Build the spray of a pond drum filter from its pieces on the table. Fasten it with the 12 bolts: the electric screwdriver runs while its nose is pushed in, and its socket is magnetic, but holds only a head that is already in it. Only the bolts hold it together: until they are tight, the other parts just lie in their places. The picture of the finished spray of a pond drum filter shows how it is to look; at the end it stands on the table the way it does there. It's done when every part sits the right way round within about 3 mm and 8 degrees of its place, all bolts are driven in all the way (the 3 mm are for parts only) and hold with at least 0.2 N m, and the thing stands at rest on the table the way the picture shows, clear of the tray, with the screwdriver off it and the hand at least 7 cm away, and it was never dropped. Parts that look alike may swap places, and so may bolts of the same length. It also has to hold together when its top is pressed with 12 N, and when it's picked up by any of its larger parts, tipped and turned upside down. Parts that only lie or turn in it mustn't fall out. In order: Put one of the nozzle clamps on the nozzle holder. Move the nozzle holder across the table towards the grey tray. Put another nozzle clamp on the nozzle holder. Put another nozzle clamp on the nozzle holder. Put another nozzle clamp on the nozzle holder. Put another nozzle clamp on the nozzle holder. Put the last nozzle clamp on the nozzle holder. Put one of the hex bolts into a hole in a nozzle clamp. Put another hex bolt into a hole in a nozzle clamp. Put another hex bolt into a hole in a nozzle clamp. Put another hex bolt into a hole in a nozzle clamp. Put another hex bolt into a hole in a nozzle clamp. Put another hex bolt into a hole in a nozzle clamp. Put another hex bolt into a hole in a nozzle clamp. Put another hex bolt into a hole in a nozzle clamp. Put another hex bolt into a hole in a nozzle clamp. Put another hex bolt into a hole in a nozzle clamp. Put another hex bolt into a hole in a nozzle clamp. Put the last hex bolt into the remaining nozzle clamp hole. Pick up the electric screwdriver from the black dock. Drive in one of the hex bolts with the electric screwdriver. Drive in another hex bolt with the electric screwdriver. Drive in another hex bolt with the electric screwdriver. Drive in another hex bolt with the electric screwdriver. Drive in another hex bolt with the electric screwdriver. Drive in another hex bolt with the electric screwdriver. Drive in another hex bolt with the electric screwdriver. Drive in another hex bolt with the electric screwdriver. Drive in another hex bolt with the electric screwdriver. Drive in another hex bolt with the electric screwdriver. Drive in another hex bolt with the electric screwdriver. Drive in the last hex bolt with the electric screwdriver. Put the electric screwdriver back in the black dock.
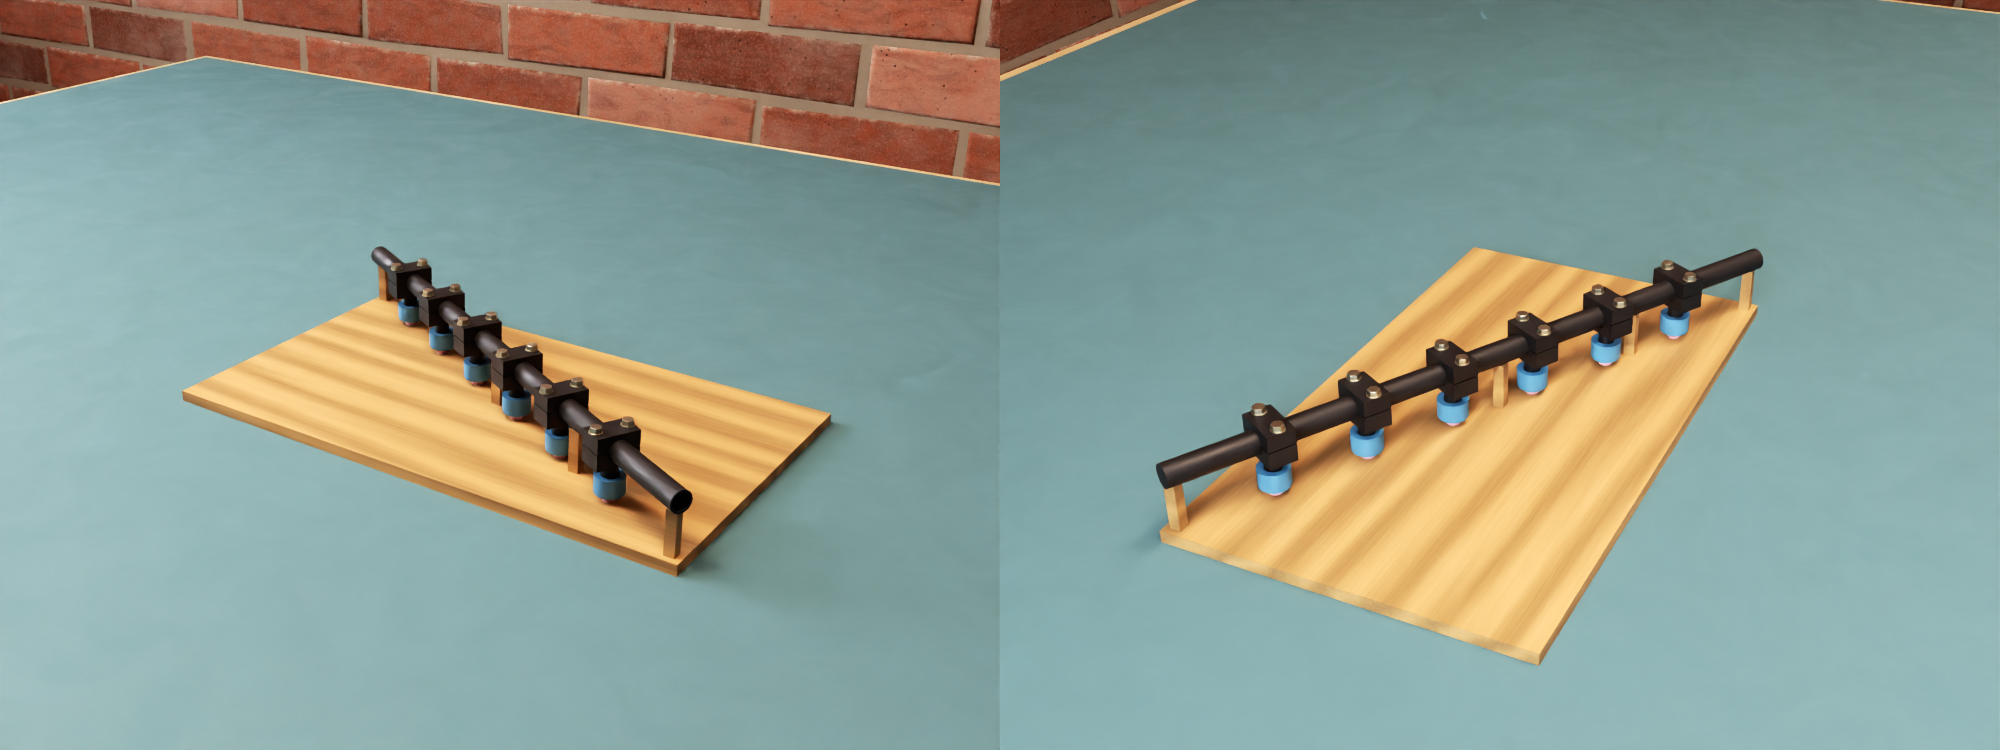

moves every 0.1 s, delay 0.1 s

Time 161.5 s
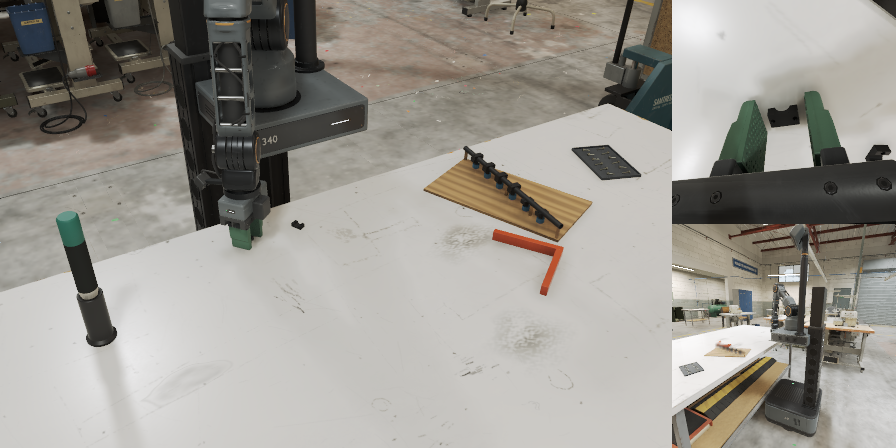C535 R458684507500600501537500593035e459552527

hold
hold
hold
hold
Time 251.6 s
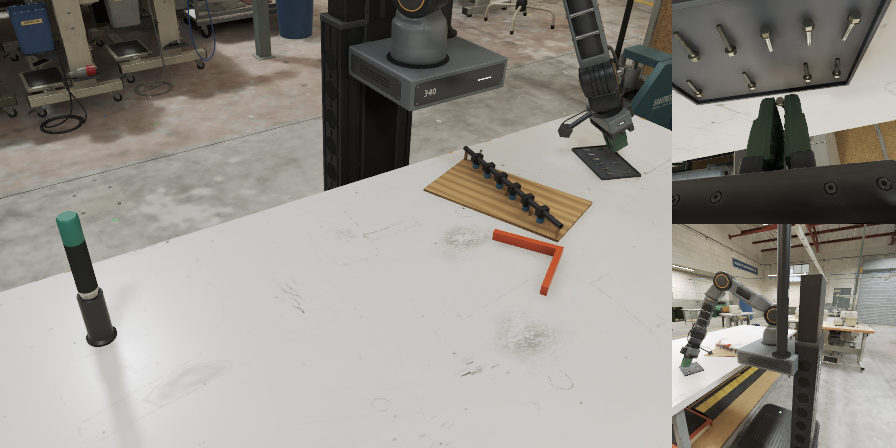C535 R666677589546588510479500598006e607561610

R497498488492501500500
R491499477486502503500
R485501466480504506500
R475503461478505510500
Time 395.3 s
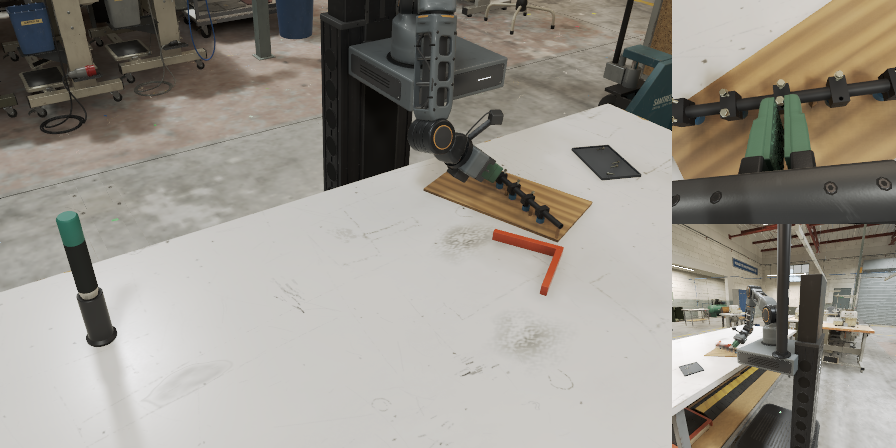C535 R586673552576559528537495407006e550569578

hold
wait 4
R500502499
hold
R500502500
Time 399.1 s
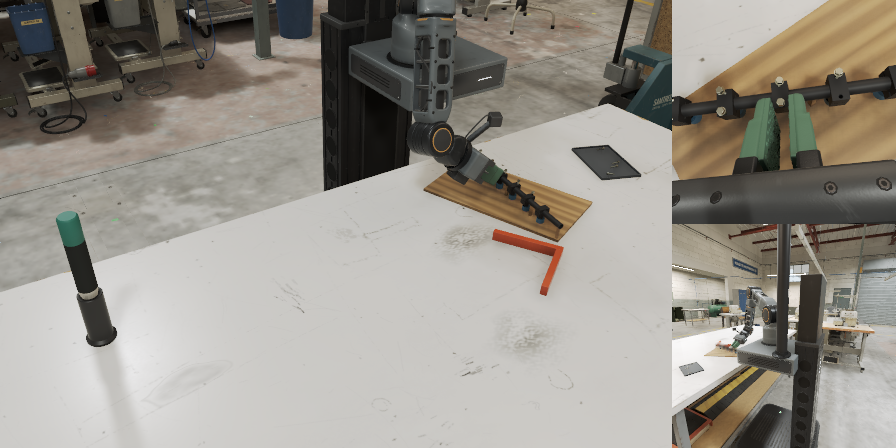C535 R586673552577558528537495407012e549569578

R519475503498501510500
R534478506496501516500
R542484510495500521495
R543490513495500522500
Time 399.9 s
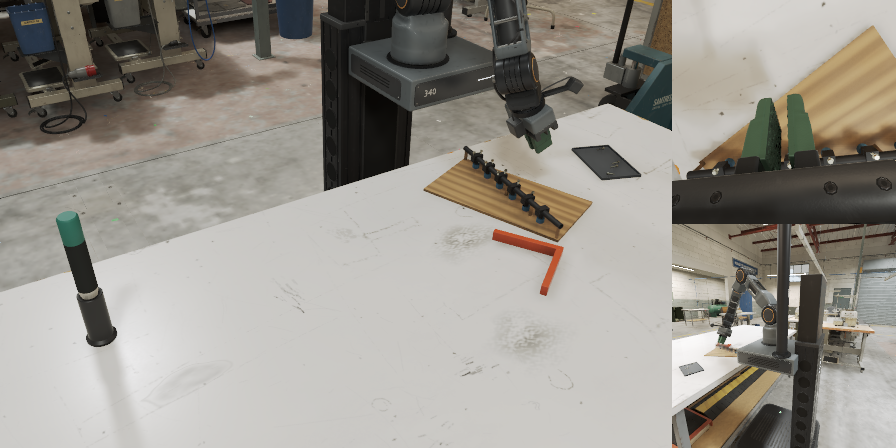C535 R612660560540590518537502407010e573547598

R539501522495501520500
R539504524495501520500
R538506526496501521500
R537507528496501521500
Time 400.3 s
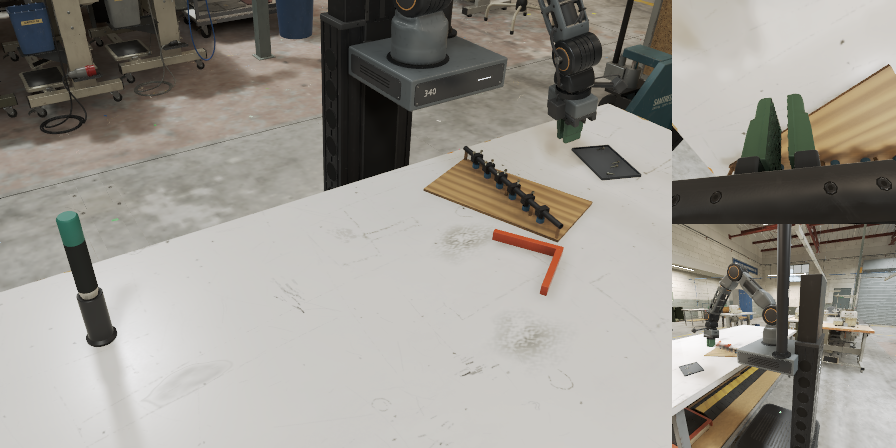C535 R630661570511599511535507406010e589547607

R536508531495502521500
R535510533495502520500
R534513534495501520500
R532517534496501519500
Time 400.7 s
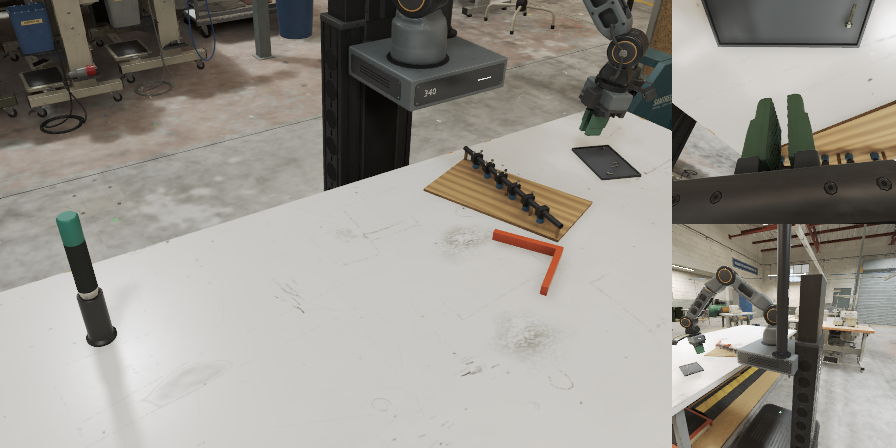C535 R645664583480598504531511405010e605556614

R528521531496501517500
R521523524497500513500
R513521516498500508500
R505517508
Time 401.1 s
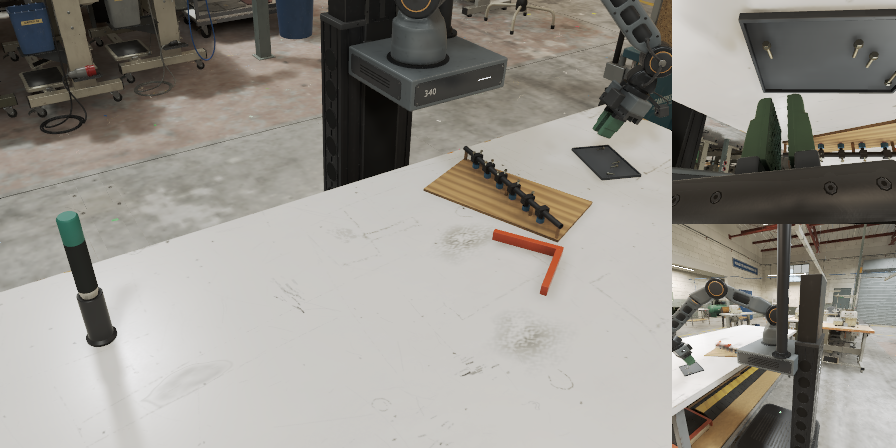C535 R658673597455589499527512405010e620573622

R501511502500500501500
R500505500
R499502500
R499501500
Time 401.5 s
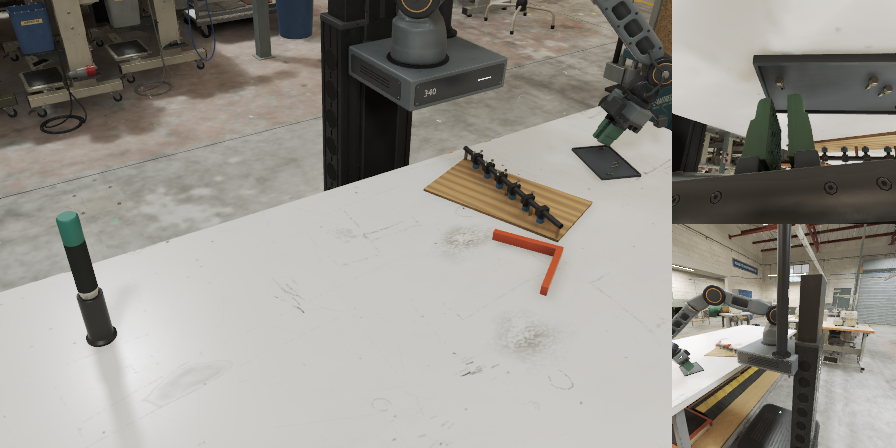C535 R659678599452588498526512404010e623579623

hold
hold
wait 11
R500503500500501500500
R500507500500502500500
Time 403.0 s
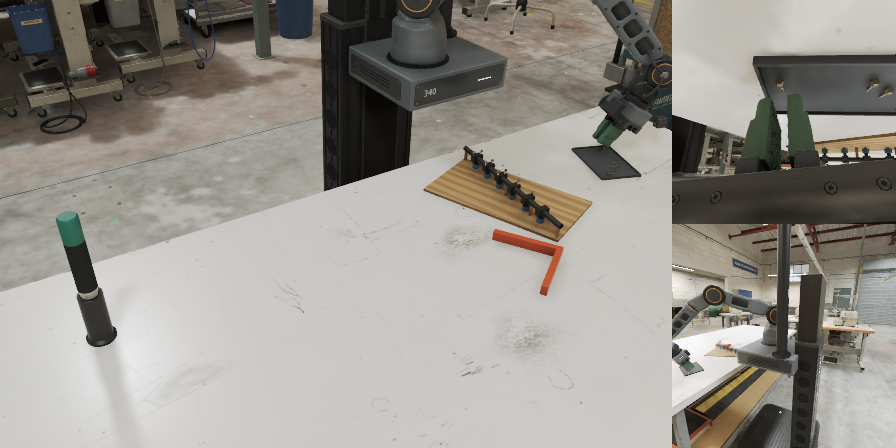C535 R659678599452588498526512404010e623579623

R500507500
R500505500
R500503500
R500502500
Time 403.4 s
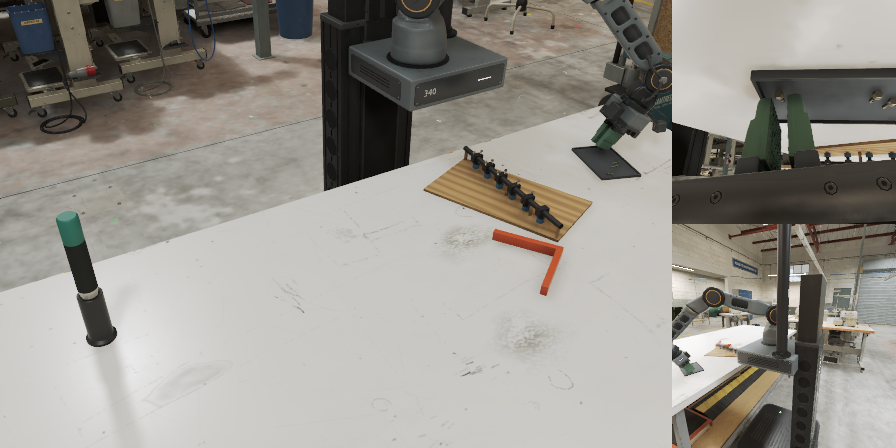C535 R659681599452588499525512404010e623581622

R500501500500501500500
R499501500500502500500
R499500499500504500500
R500500499500507500500
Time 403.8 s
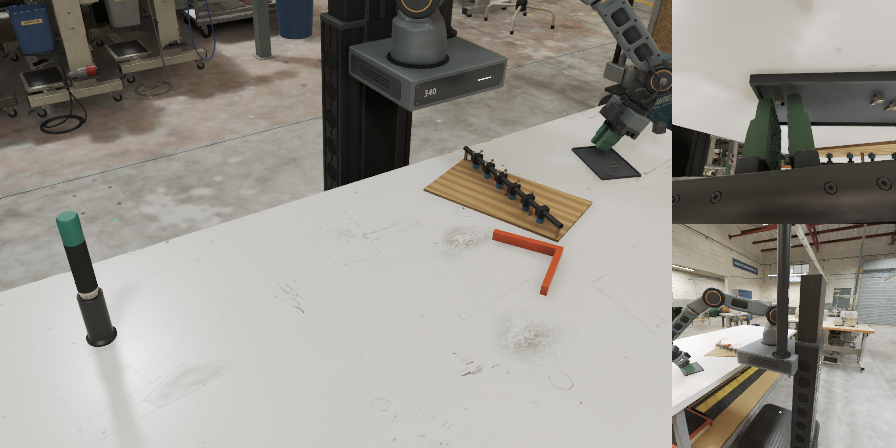C535 R659682599452588500523512403010e624582622

R500500499500511500500
R500500499500513500500
R500499500500511500500
R499500500500508500500
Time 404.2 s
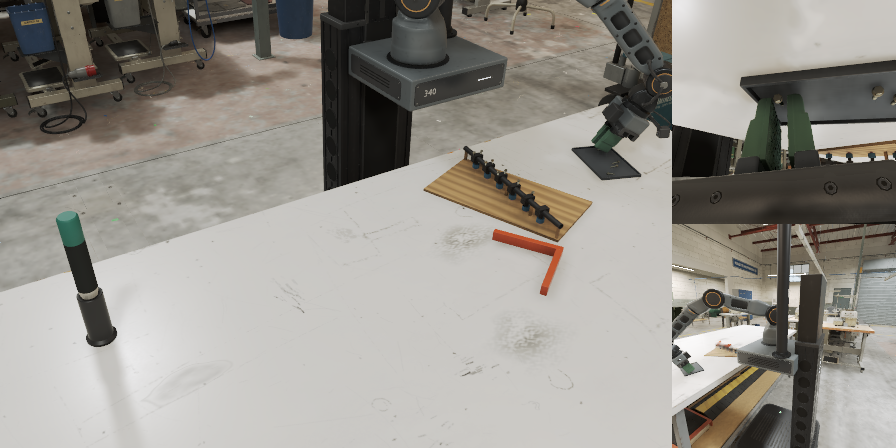C535 R659682598452588508507512401010e623583620

R499500500498504500500
R500501499495501500500
R500501500494500499500
R500501501494500499500
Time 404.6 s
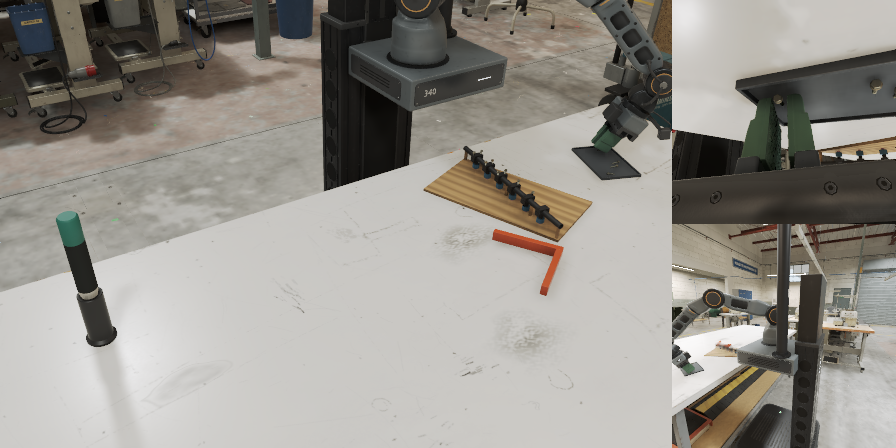C535 R659682598453588506501508400010e623583620

R500500501495500500500
R501500501496500500500
hold
hold
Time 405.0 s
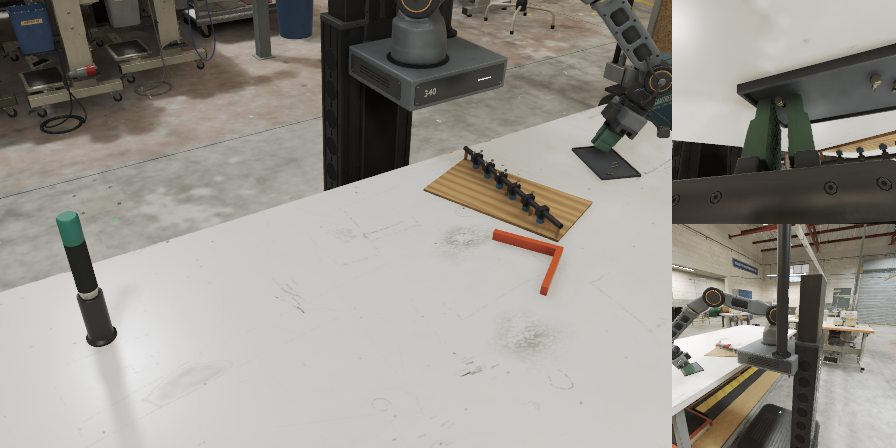C535 R659682599454589500501501400010e623581622

hold
R500500500500500500490
hold
hold
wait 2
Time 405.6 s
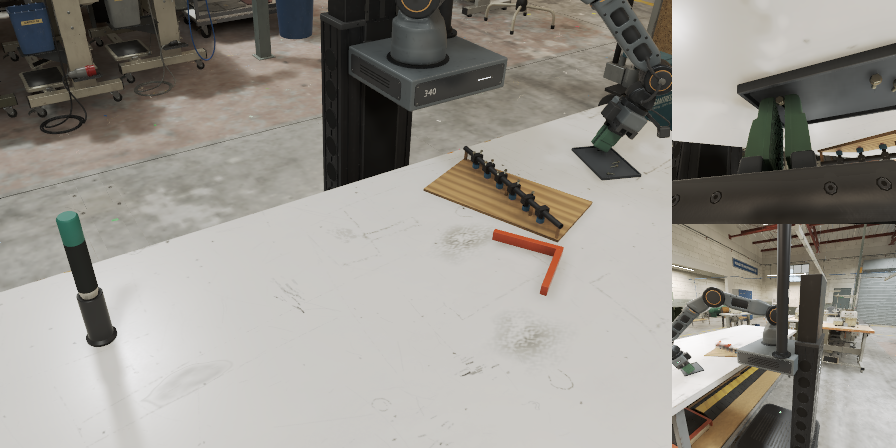C535 R659682599454589500501501400007e623581622

hold
R499497500
R499491499
R500487499
R500488500
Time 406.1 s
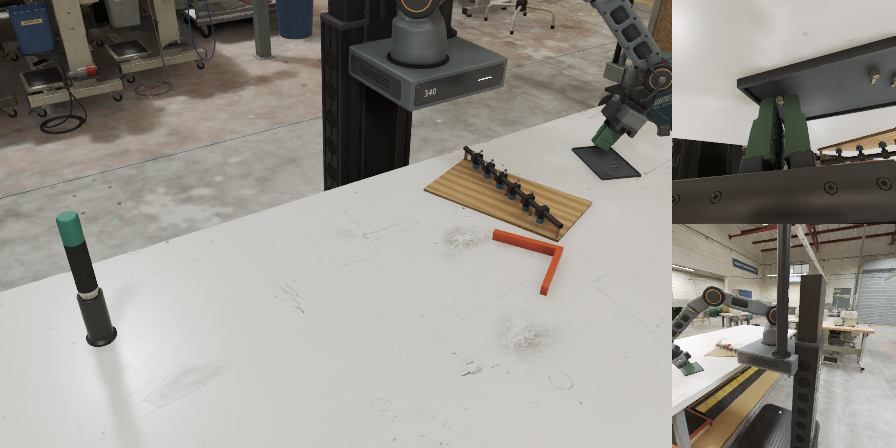C535 R659680599454589500501501400006e623580622

R500491501
hold
hold
hold
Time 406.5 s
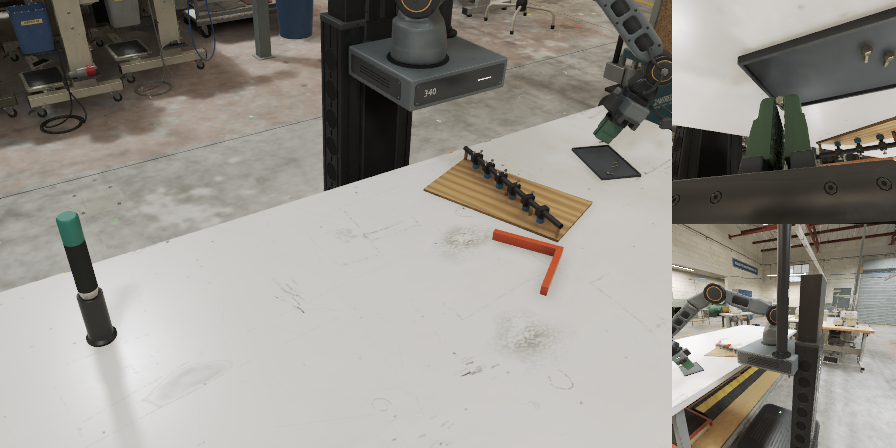C535 R659676599454589500501501400006e622577622

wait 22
R499497499
R497491497502500500500
R491487492507500500500
R482484485513500499500
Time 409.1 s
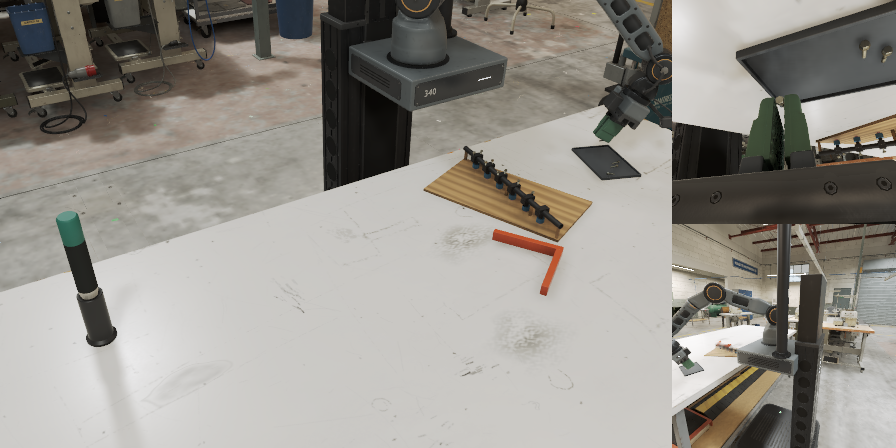C535 R658675598454589501501502400006e621576622

R474484478518500496500
R468486475521500493500
R465488474521500490500
R465489473520500487500
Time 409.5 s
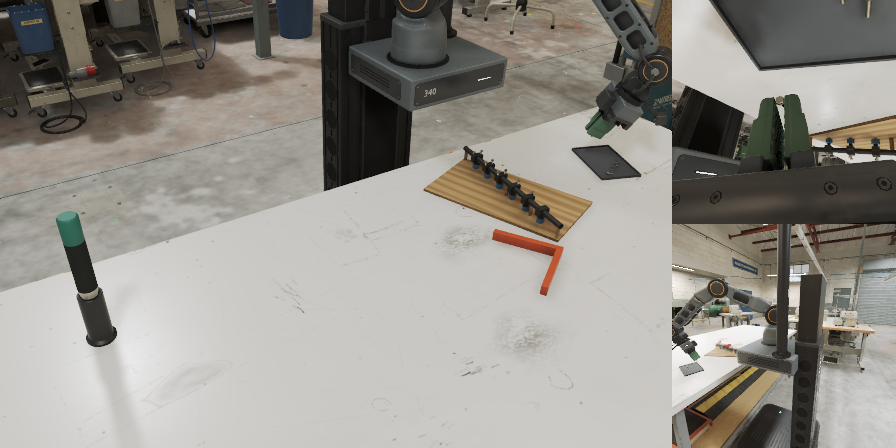C535 R648668590459588523503527404006e613569612

R465491472519500485500
R466494472518500483500
R465495472515501480500
R464496473512502477500
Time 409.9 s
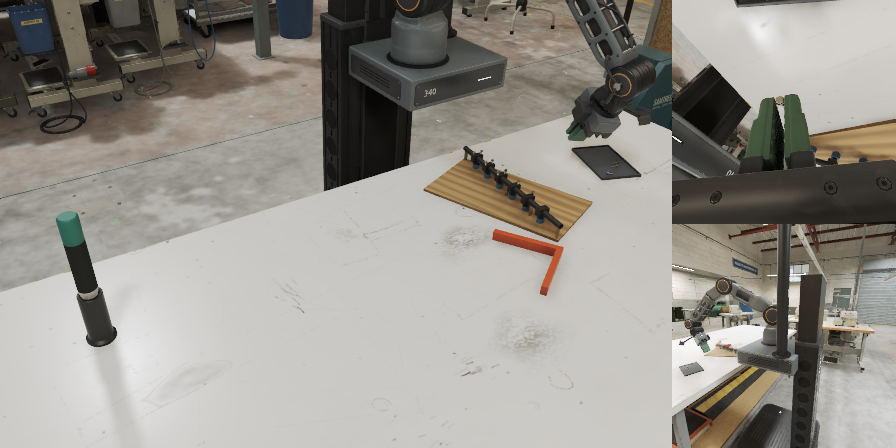C535 R633664577479585549512552415006e600565599

R464497473509502475500
R463499472506503474500
R463499472503503474500
R464499473499504474500
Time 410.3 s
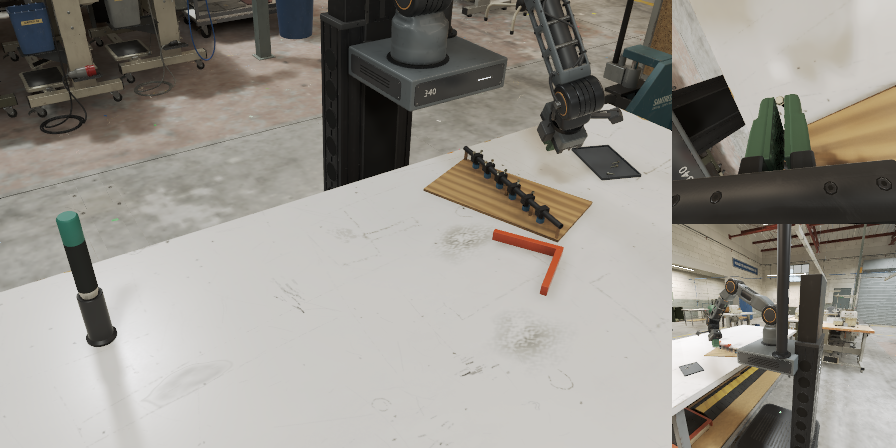C535 R617663565512578561529556422006e584564588

R466500473496505473500
R467501473493506474500
R467503473489507476500
R466505474486507477500
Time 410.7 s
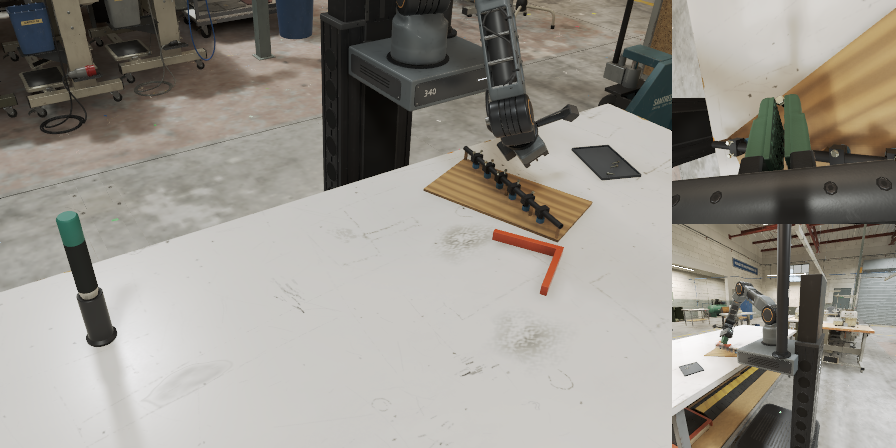C535 R602663552547569555542537417006e567566581

R469508476486507480500
R475512479487506485500
R484512485490505490500
R492511492494503495500
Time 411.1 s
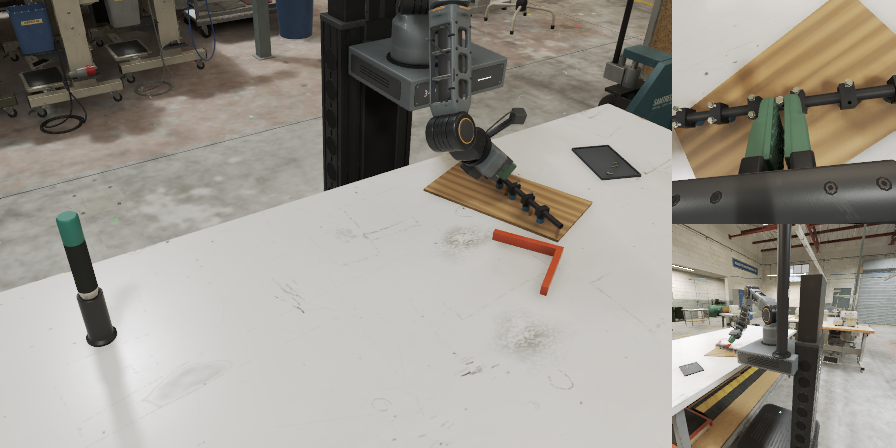C535 R588666541571560535540507408006e553570577

R497508497
R499504499
R500501500500500500500
hold
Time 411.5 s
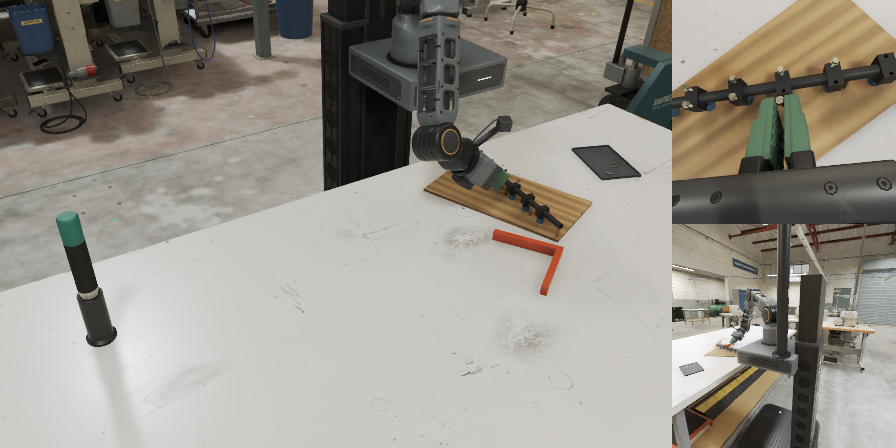C535 R586670539575559530537500407006e550573576

hold
R500500500
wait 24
R502501501
R506504503
R509506504
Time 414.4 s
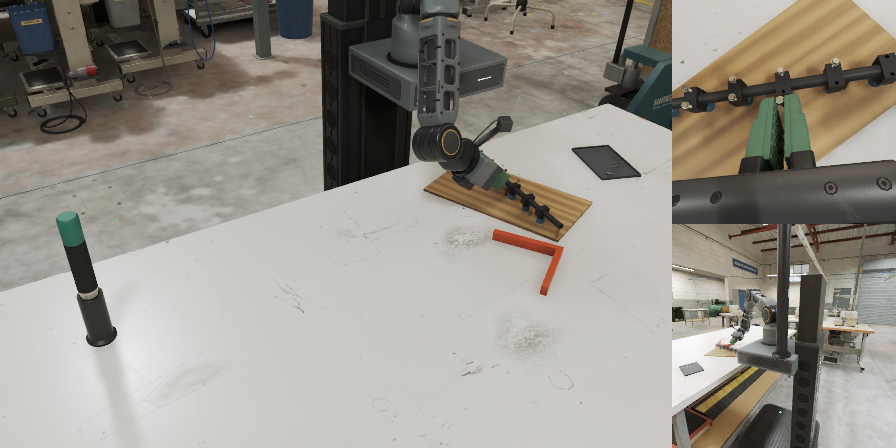C535 R587670540575559530537500407006e550573576

R509506504
R507504503
R504503501
R501502500
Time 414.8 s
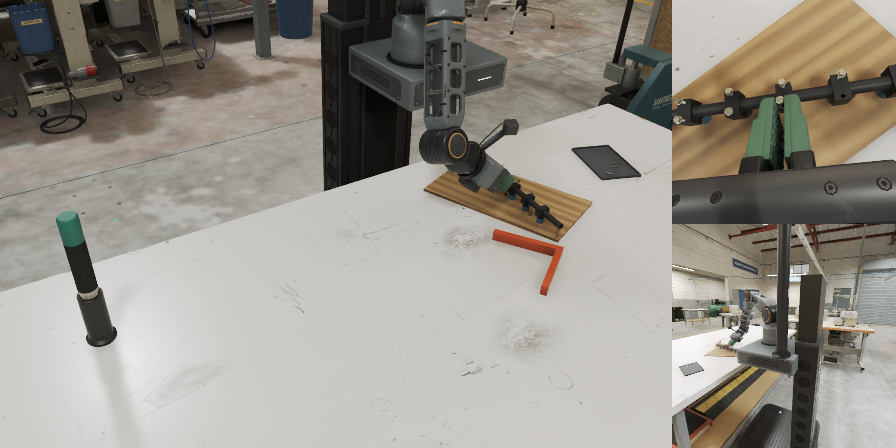C535 R590672541575559530537500407006e553574576

hold
hold
R500500500
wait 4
R500501500
R500502500
R500503500
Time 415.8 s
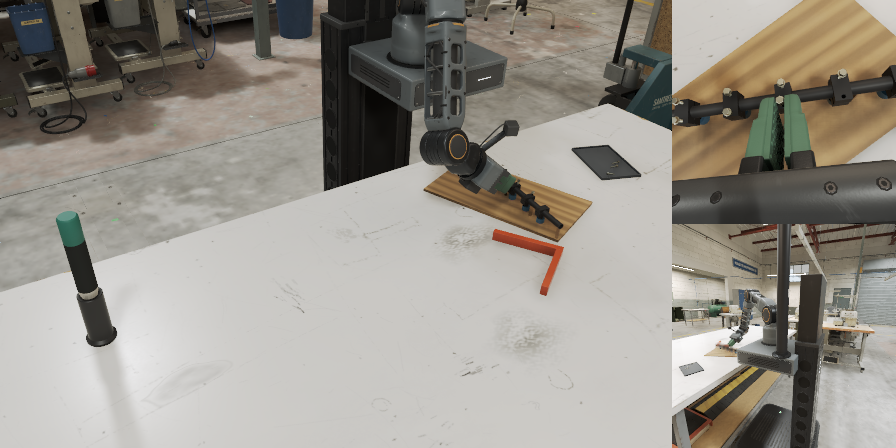C535 R590673541575559530537500407006e553575576

R500502500
R500502500
R500502500
R500502500
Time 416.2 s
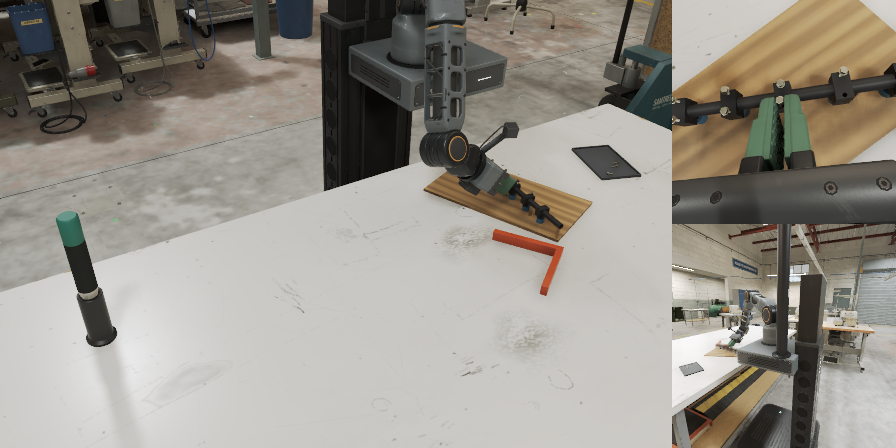C535 R590674541575559530537500407006e553576575

R500502500
R500502500
hold
hold
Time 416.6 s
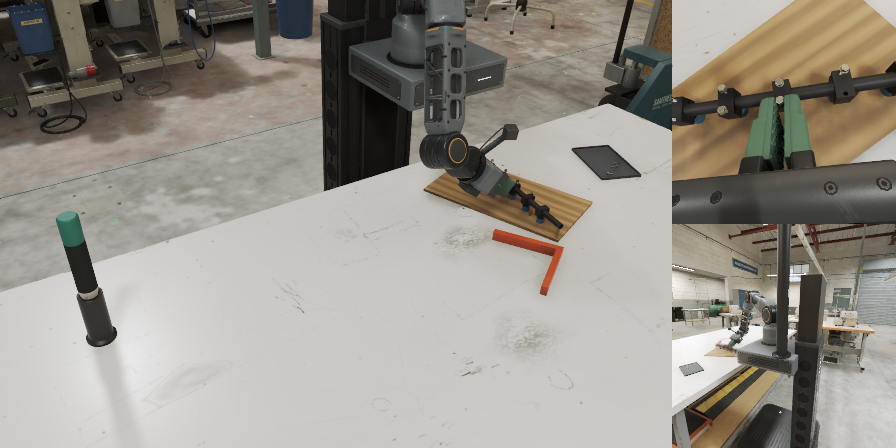C535 R590675541575559530537500407006e553576575

hold
hold
hold
hold
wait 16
